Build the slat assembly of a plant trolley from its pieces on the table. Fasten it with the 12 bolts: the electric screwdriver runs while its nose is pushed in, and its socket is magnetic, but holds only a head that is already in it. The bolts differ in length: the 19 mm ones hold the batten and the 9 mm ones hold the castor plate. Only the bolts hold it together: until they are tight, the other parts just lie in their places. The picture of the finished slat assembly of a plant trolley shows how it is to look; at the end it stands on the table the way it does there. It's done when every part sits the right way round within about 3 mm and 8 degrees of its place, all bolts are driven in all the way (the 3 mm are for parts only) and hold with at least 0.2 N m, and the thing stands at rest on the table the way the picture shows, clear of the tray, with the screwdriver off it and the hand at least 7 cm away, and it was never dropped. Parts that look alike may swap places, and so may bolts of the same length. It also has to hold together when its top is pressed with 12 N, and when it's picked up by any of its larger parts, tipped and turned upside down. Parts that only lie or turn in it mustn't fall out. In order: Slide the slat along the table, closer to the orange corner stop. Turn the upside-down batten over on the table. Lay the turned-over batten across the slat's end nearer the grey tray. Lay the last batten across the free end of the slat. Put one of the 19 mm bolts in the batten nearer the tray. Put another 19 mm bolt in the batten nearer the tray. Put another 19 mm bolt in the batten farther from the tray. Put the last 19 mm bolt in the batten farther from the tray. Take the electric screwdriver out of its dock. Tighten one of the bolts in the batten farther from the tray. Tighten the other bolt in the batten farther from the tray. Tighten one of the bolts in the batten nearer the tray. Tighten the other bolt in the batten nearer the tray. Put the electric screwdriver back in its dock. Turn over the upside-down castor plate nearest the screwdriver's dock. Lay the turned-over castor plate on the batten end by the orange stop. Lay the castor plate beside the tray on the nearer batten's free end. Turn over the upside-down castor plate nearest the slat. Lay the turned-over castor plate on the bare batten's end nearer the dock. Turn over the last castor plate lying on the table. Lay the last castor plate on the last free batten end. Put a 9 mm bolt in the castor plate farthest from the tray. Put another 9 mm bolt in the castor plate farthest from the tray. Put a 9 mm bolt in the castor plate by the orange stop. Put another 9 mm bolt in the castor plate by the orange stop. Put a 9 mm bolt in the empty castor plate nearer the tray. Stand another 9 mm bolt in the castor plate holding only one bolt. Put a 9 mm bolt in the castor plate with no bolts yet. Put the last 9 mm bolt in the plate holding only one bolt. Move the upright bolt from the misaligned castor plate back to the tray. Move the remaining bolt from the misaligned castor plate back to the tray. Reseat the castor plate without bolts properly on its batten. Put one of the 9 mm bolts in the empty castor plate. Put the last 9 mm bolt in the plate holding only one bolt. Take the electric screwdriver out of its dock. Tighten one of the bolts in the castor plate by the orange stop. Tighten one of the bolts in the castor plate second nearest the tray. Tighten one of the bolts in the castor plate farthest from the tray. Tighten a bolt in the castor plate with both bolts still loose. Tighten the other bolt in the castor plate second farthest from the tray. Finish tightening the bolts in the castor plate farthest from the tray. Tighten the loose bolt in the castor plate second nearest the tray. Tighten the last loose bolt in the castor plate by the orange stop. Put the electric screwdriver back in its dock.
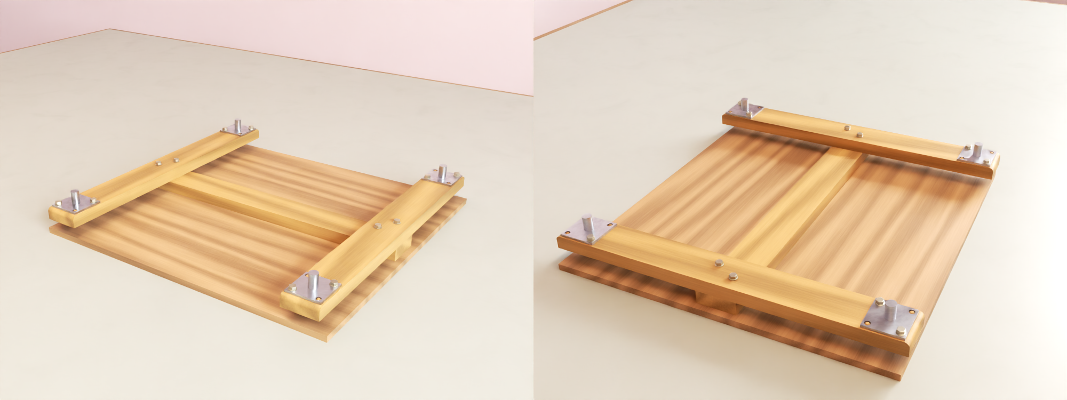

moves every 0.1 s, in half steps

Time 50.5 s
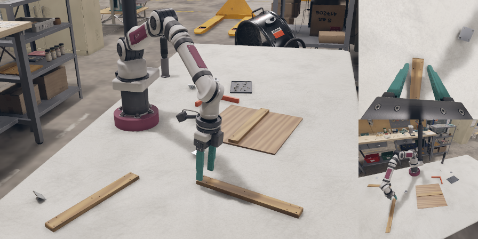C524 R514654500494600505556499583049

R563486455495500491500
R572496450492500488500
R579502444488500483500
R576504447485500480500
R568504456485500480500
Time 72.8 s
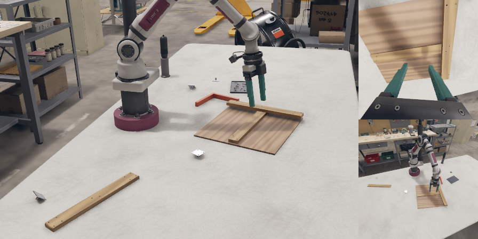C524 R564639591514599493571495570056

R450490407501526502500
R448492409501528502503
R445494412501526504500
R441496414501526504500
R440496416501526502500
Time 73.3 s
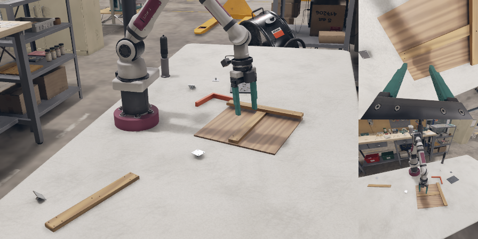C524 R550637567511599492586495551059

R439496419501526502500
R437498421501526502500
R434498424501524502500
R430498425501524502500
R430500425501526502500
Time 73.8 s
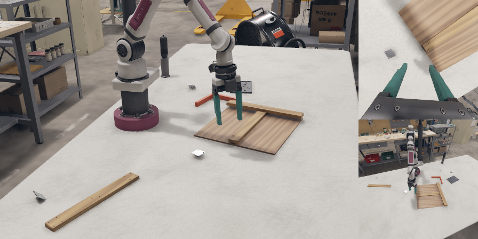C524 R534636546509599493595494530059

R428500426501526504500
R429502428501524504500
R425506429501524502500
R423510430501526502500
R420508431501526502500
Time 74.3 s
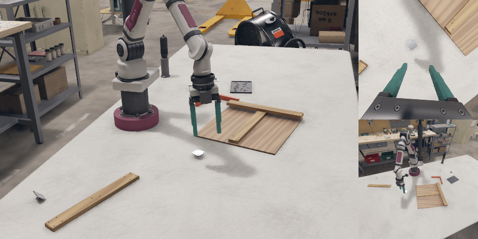C524 R515637527507600494600494507059

R418506434501524504500
R418508438501524504500
R418508438501526502500
R416510440501526502500
R415512443501526504500
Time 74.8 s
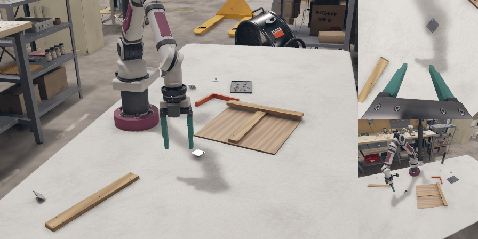C524 R493639510505600495599494485059

R414512445501526504500
R412510446501524502500
R412512448501524502500
R411516450501526504500
R410520453501526504500
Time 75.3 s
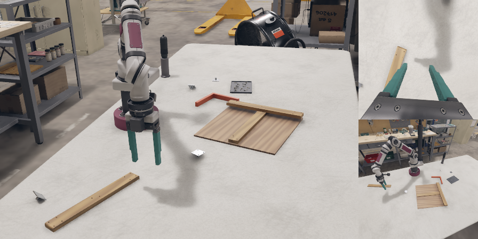C524 R470642496503600497593496462059

R409520457501526502500
R408522460503526501500
R409524464503524501500
R414524468501522502500
R425522473499520504500
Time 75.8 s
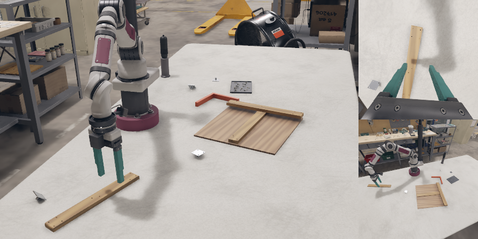C524 R447648486502600499582498443059

R445518480501516504500
R466512486501510502500
R485508492
R495504497
hold
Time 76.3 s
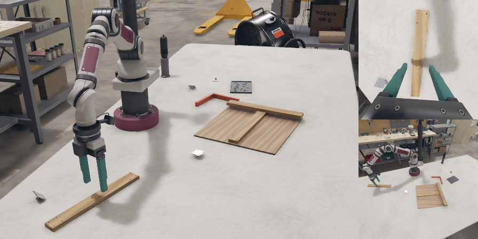C524 R439650483501600500577499436059

hold
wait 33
R500500500500500500503
R500504500
R497512499500500500494
R497522497
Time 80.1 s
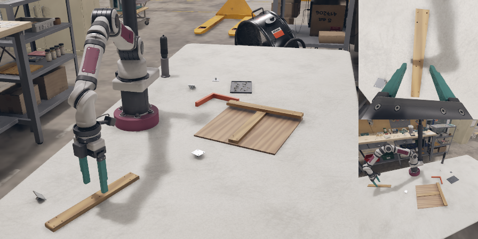C524 R439652483501600500577499436062

R497528497500498500490
R497530497
R499528498
R500522500
R500518500
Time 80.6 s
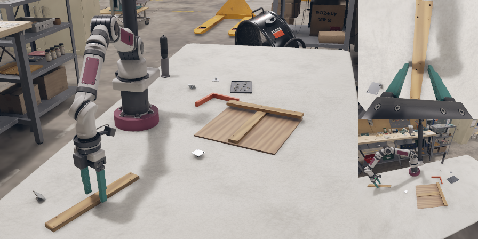C524 R438659482501600500578499437052

R500514500
R500510500
hold
hold
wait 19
R500500500500500500460
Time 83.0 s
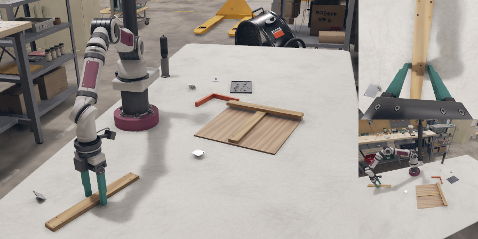C524 R438661482501600500578499437052

R500500500500500500460
R500500500500500500460
R500500500500500500460
R500500500500500500465
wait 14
R500494500
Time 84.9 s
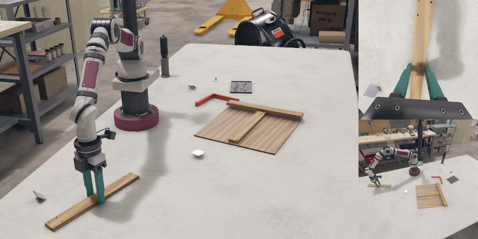C524 R438661482501600500578499437034

R500484500
R502470499
R504456501500498500500
R518446505500492500500
R535442510500486500500
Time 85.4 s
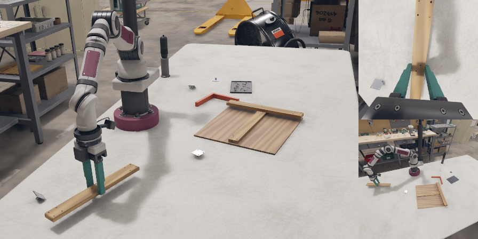C524 R440652483501600499579499439034

R554448519500478500500
R572458528502470499500
R582466535502464499500
R588472539502462499500
R591478543502462499500
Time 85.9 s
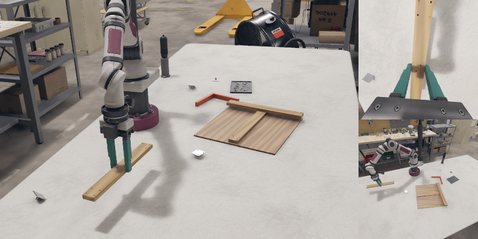C524 R459641490500600499593499463034

R592480545502462499500
R588482548501460497500
R587486548501460497500
R587486548502460499500
R587486550502460499500
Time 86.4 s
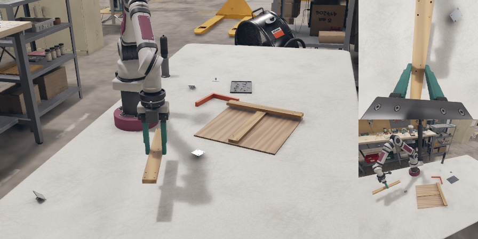C524 R482637503500600499600500498034

R588490554504460499500
R590494558503460497500
R586498559501460497500
R582500560501460497500
R579504563502458499500
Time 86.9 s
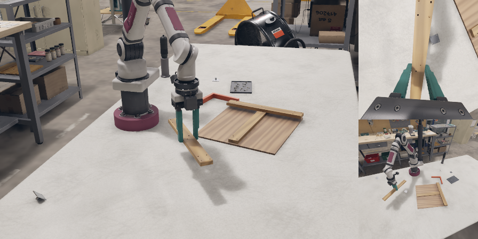C524 R504635518501600500594500534034

R580508567502458499500
R579512570502458499500
R575516571501458497500
R571518572501458497500
R567520571502458499500
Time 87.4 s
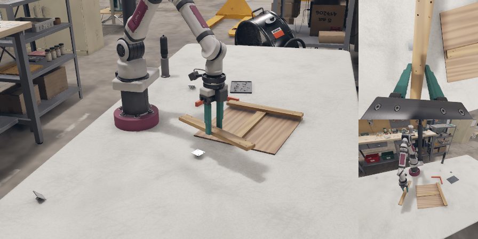C524 R524638537500600500574500567034

R562524569502460499500
R557526562501464497500
R544524547501474497500
R529520533502482499500
R514512519502490499500
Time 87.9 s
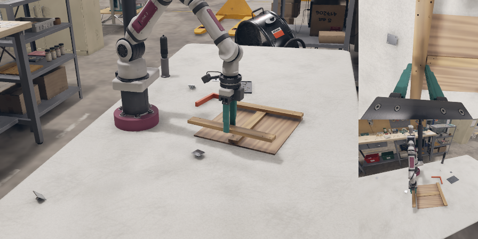C524 R536644551500600500552500585034

hold
hold
R500500500
hold
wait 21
R503504503
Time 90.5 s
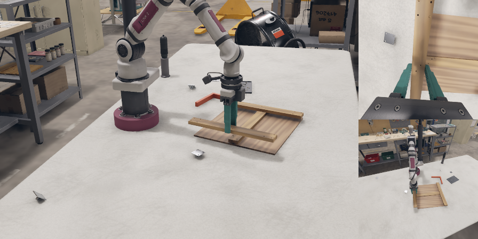C524 R537645552500600501551499586034

R505508509
R510514520
R515522529
R517528533
R516528531
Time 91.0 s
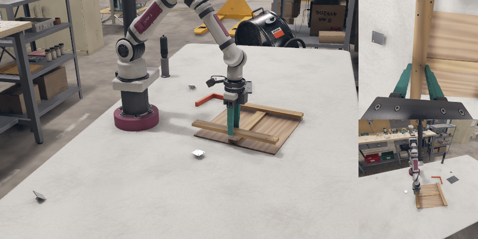C524 R540651559500600500551500586034

R512526524
R507522515502500499500
R502516508
R501510502
R500508500
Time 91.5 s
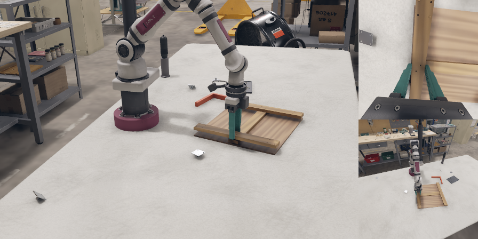C524 R541655561500600501551499586034

R500506500
R500506500
R500504500
R500506500
hold
R498504501
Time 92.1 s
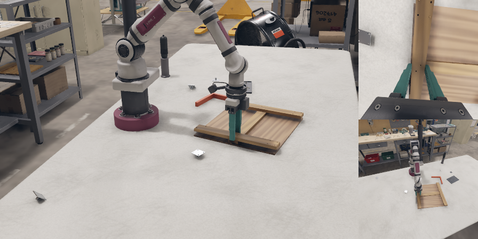C524 R542656561500600501551499586034

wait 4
R498504501500500500515
R498504501500500500514
hold
hold
hold
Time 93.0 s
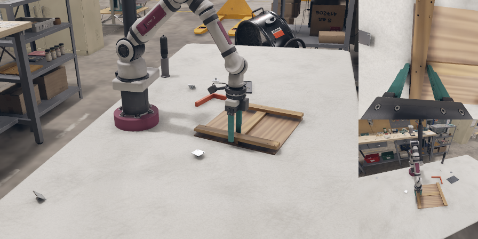C524 R541657562500600501551499586048

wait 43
R500492500
R500484500
R501470502
R503458503500500500503
R507452515503504501500
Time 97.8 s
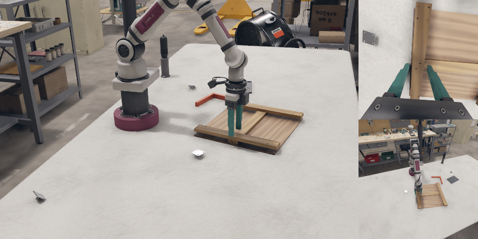C524 R542651562501600501551499586048

R514452531505510503509
R523458552508516504500
R530466570510520505506
R537474585513524507500
R538482595514526506506
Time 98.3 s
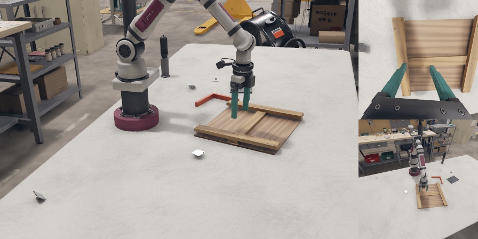C524 R548640577497600507564496577063

R537488597514526506500
R535490598514526506506
R531492597514526504500
R529496598516526503504
R529498600516526503500
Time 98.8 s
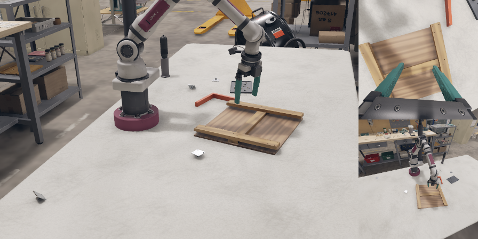C524 R556638603495598519580492559079

R529500604514526506500
R527502605514526504500
R524506603514524504500
R519506601514524504500
R515506600514524504500
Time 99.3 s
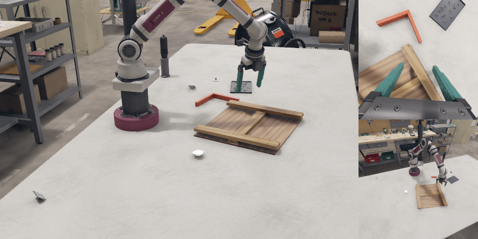C524 R562638630496595531592492539079

R513508601514526504500
R513510601514526504500
R510512599514524504500
R508514600514524504500
R509518602514524504500
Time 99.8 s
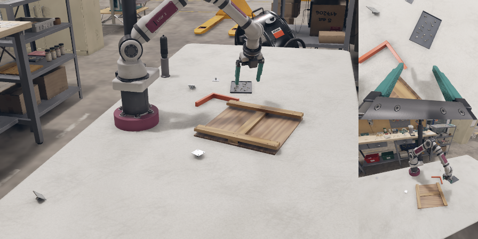C524 R564641657499591541598493517079

R507522603514524504500
R503524602514524504500
R498524599512524505500
R495526590511522503500
R495528577511520503500
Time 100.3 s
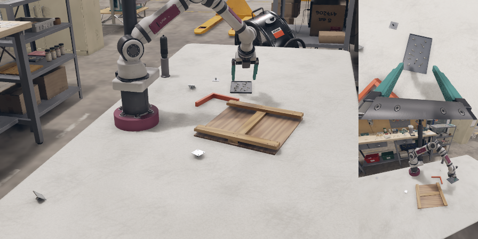C524 R564647683504587549600498495079

R495526556509516501500
R497518539506510500500
R498510521504506501500
hold
hold
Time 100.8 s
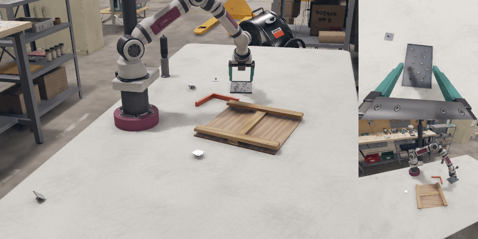C524 R563651692507585553599500487079

hold
hold
hold
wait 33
R502498499502506499500
R503496497504512499491
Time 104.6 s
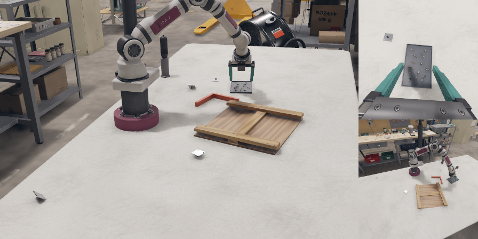C524 R563651692509584554599499484079

R504494492508518498500
R506492492511524496482
R505494490513528496500
R505496488513530496491
R505500488511528496500
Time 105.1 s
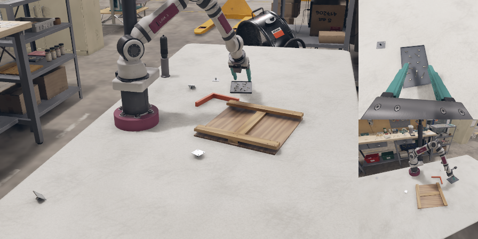C524 R565650689525577558592499461052

R507502487511526494490
R507502487511526494500
R505502488509526495491
R505504488508528493500
R507508487510528493494
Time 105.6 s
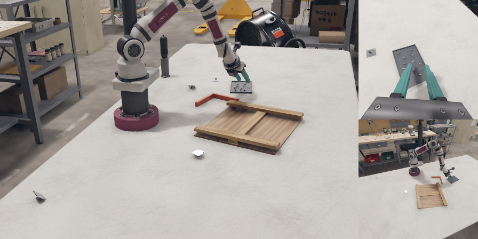C524 R566650686543570557580500440027

R508510485510528493500
R506510486508526491500
R505508490506520492500
R506506492503514495500
R503504495
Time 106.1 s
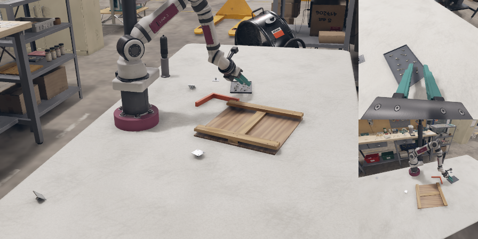C524 R567653683556564552568499427027

R500502500500502500503
hold
hold
R500500500500500500495
hold
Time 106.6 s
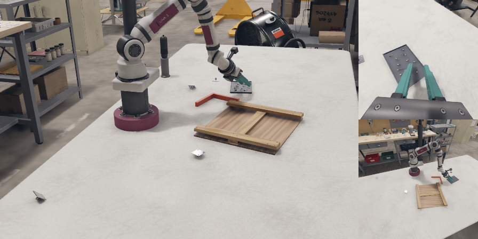C524 R567653683557564551568499426028

hold
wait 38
R500500500500500500497
R500502500500500500507
R501506502500498500490
R501510502
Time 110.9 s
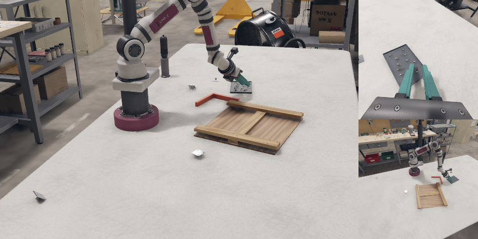C524 R567654683556565552568499427022

R501512502502500499490
R498514501
R498514501500500500500
R498514501
R501512502
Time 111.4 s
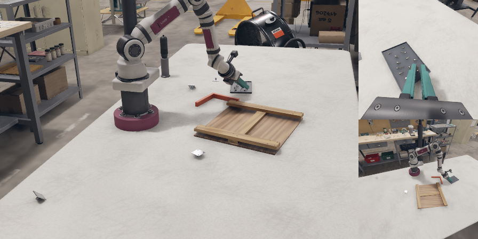C524 R567657683556564552568500427012

R500512500
R500510500
R500506500
R500504500
R500504500
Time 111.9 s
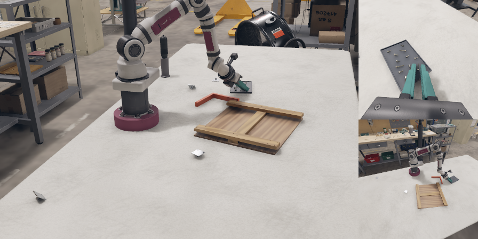C524 R567659684556564552568499427012

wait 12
R500504500498500501488
hold
hold
hold
hold
R498504501501500502500
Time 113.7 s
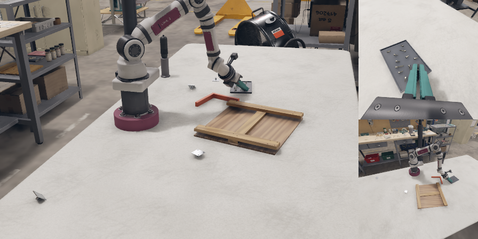C524 R568659684557564552568499427006

hold
hold
hold
hold
hold
hold
R499504498
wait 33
R498498501
R498492501
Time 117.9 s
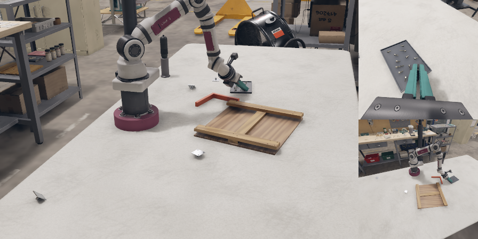C524 R567659684556564552568500427006

R500478500497498499500
R503466497497496497500
R505460490494490494500
R507460481488482489500
R511464474481472481500
